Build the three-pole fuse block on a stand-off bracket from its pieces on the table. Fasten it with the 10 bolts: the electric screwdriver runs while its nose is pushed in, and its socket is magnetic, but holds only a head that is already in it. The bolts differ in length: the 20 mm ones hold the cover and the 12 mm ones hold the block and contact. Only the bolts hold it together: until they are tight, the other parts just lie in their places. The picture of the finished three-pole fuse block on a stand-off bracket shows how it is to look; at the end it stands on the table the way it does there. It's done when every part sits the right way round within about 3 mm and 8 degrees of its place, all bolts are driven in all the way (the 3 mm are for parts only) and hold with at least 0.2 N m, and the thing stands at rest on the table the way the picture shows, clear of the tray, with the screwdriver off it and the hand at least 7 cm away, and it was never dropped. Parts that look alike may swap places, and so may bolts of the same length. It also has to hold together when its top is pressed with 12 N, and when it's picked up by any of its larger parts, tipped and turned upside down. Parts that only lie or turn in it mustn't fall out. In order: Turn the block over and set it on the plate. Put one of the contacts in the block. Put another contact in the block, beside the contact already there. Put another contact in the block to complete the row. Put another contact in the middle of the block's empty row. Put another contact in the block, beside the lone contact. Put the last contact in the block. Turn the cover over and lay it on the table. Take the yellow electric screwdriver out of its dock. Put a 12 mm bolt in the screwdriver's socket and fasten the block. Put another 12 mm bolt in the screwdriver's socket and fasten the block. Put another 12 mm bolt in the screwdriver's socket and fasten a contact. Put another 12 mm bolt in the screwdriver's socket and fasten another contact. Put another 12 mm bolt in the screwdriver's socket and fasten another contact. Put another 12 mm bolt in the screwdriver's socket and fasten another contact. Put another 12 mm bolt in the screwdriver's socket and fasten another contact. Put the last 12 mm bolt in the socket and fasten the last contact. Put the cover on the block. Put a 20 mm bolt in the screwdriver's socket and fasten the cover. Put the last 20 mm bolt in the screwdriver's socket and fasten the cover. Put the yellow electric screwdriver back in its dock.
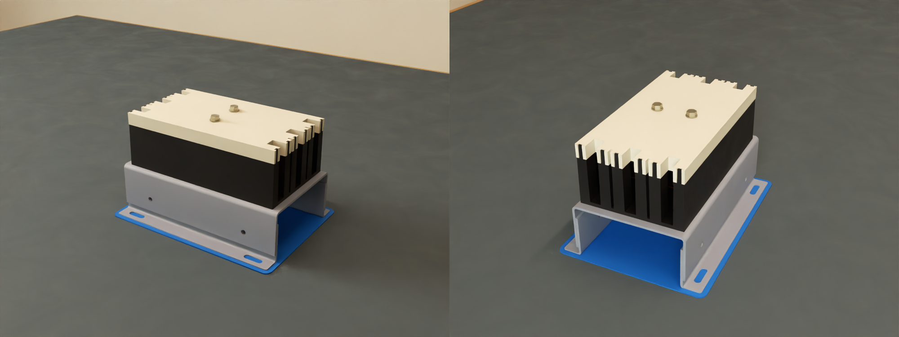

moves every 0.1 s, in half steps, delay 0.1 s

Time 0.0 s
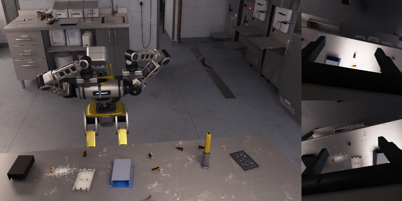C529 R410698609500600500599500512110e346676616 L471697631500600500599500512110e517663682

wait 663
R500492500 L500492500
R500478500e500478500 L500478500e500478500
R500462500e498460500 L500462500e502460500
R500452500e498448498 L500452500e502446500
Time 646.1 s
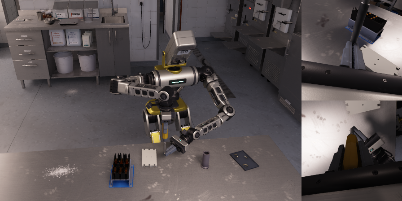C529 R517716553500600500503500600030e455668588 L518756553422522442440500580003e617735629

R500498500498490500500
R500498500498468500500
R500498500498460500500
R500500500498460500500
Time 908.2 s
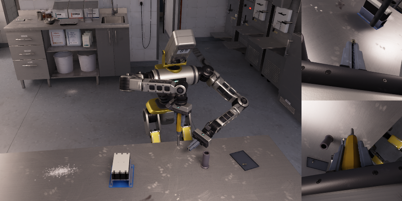C529 R536713563500600499418500557028e468663586 L547756565423524441438491578003e641731647

L437492486470504507500
L454498483485502503500
L471504482
L483504485500500500500
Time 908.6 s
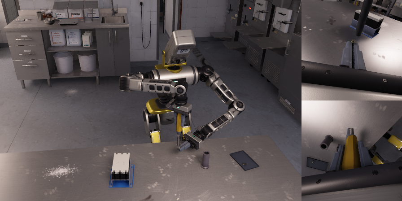C529 R537713563500600499418500557028e468663586 L537755562421514440439500580003e634733640

L489504492
L494502497
hold
hold
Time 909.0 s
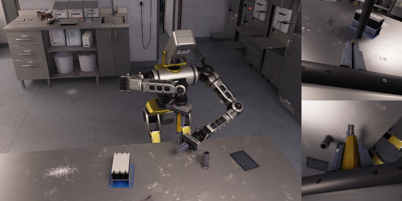C529 R537713563500600499418500557028e468663586 L535756560421514440439500580003e633733639

L500500500
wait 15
R497504495
R494508489
R492510486
R496508489
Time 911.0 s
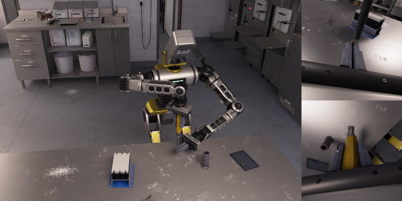C529 R535715561500600500418500557028e468665585 L535756560421514440439500580003e633733639

R497506495
R498506500
R500506500
R500506498
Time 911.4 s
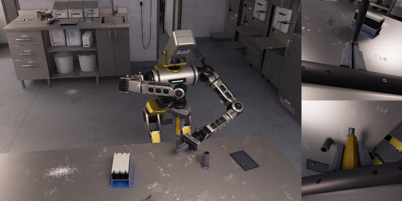C529 R535716560500600499418500557028e467665585 L535756561421514440439500580003e633733639

R500504500500506500500
R500502500500514500500
R500502502500526500500
R500502502500534500500
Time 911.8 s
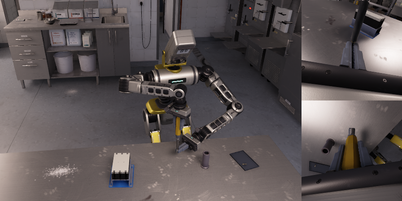C529 R535717560500600500424500565028e467665585 L535756561421514440439500580003e633734639

R500500502500538502500
R500500502500538500500e501488504
R500500502500538500500
R498500502500540500500 L500496500
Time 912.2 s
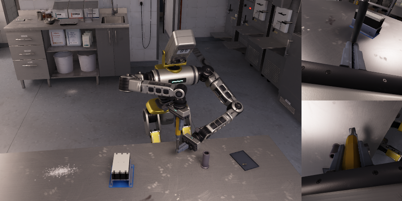C529 R535717561500600500445500584028e467663586 L535756561421514440439500580003e633733639

R500500500500540500500
R500500500500538500500
R500500502500538500500
R500500502500540500500
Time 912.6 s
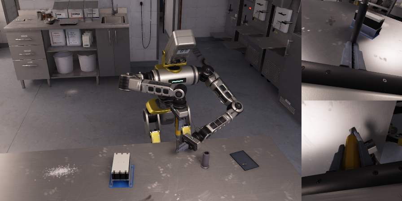C529 R535717561500600500472500596028e468662586 L535756560421514440439500580002e633733639

R500498502500540500500
R500498500500538500500
R500498500500538500500
R500498500500536500500
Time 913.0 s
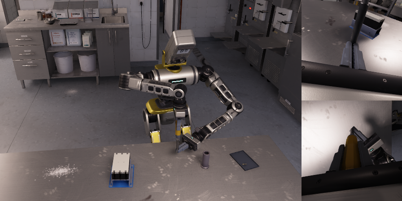C529 R535717561500600500501500600028e468661587 L535756560421514440439500580003e633733639

R500498500500512500500
R500498500500482500500
R500500500500464500500
R500500500500460500500
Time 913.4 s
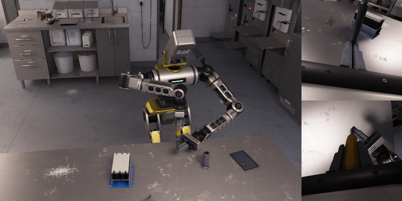C529 R535717561500600500495500600028e468662587 L535756560421514440439500580003e633733639

R500500500500460500500
R500500500500462500500
R500500500500474500500
hold
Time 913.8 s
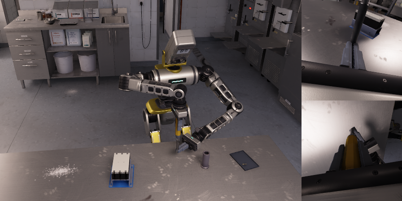C529 R535717561500600500470500595028e467663586 L535756560421514440439500580002e633734639

hold
hold
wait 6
L500500500500500500514
L500500500500500500513
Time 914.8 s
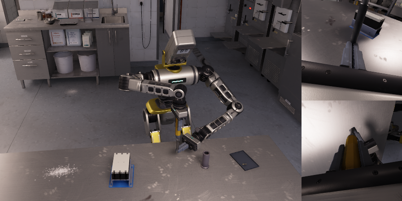C529 R535717561500600500469500595028e467663586 L535756560421514440439500580007e633733639

hold
hold
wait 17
R498494500 L503500505
R492474499 L521496518
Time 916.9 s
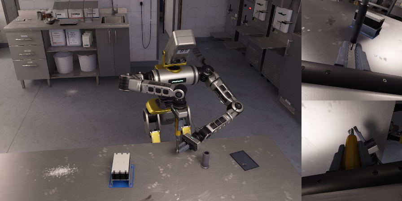C529 R535717561500600500469500595028e467663586 L535756560421514440439500580015e633733639

R483458495 L541496534501500496500
R464464487 L550500548507502485500
R445482480 L553510553513502474500
R430492473e452502516 L562516550516502466493
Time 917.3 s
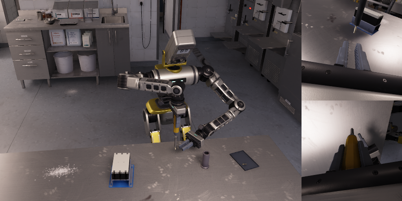C529 R529711559500600500469500595028e462662588 L544756568422522441440502580015e640737652

R418494469 L577520545520504457500
R411492465 L591522537523506451500e555432512
R407490465 L602520521526506450500
R406490468 L609520506525508452500
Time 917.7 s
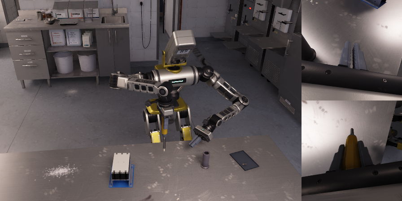C529 R511710552500600500469500595028e450664592 L561760577433554449444508582007e650726656

R406492470 L611520496525508454500
R406492470 L607518491524508456500
R406490468 L606518485524508460500
R407488467 L606516477523508462500
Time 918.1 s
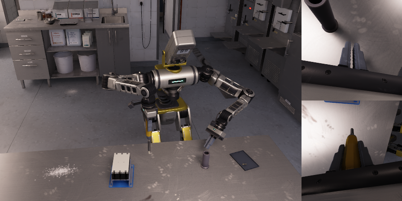C529 R491708545500600500469500595028e441667597 L585764576453581464452511587007e653716653

R407490465 L606516475523510464500
R407492465 L605512473523510464500
R412492468e488500510 L604510464522508467500
R422492471 L597508457520506471500
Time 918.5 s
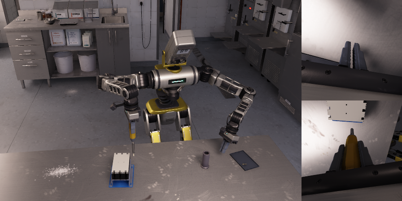C529 R473707539500600500469500595028e437669599 L605767571472594480460508591007e652712648

R437494476 L588506455517506475500
R450500483 L577504455512506478500
R469510490 L566502459511504482500
R486516497 L553502467509502485500
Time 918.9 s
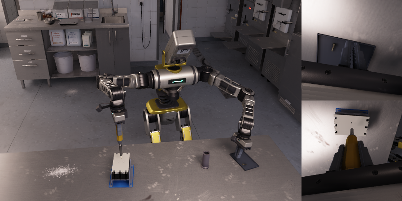C529 R459706533500600500469500595028e436669600 L624769562489599493465503594007e645709636

R498516500 L539502477506502487500
R500508500 L530502483504502491500
R502502500 L519500487503502494500
L512500492
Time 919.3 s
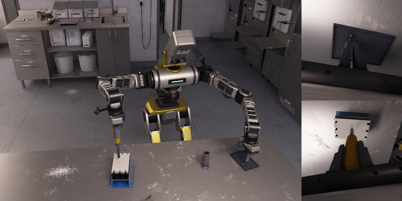C529 R457709533500600500469500595028e435671600 L633769556498600500467500594007e638707628

L507500495
L502500498
R500498500
hold
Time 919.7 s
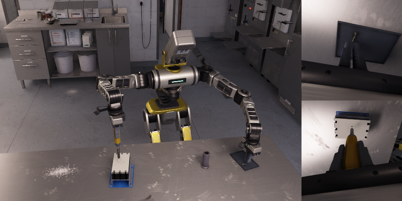C529 R457710533500600500469500595028e435671600 L634769556499600500468500595007e637707627

hold
hold
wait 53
R498500502
R492504501
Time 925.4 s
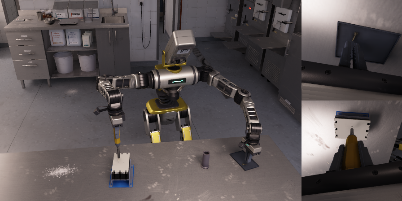C529 R457710533500600500469500595028e435671600 L634769556499600500468500595007e637707628

R492506499
R496506499
R500504500
R500502500
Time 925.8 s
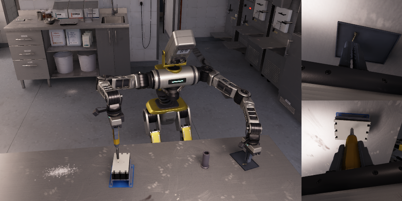C529 R456711533500600500469500595028e434672600 L634769556499600500468500595007e637707628

R500502500
R500502500
R500502500
hold
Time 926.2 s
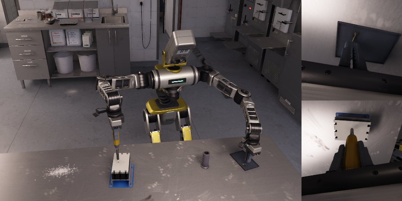C529 R456712533500600500469500595028e434672600 L634769556499600500468500595007e637707628

R500500500
R500502500
hold
hold
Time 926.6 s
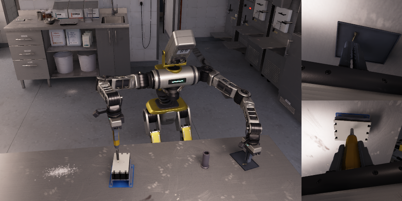C529 R456713533500600500469500595028e434672600 L634769556499600500468500595007e637707628

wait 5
R500504500
R500508500
R500508500
R500506502
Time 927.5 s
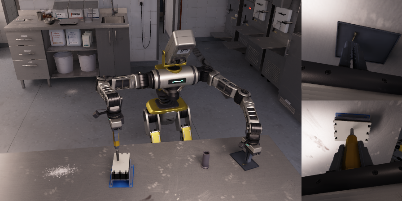C529 R456714533500600500469500595028e433673600 L634769556499600500468500595007e637707628

R500506502
R500506500
R500506498
R500508498
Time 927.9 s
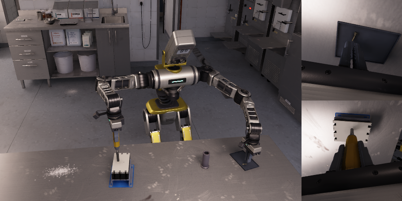C529 R456715533500600500469500595028e433673600 L635769556499600500468500595007e637706628

R500510500
R500510500
hold
R498510498
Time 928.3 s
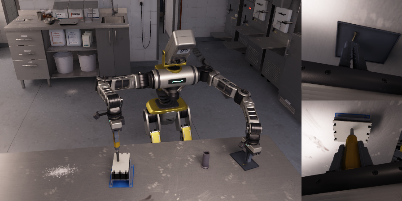C529 R456716533500600499469500595028e433674600 L635769556499600500468500595007e637707628

R500512500
hold
R500510500
R498510498
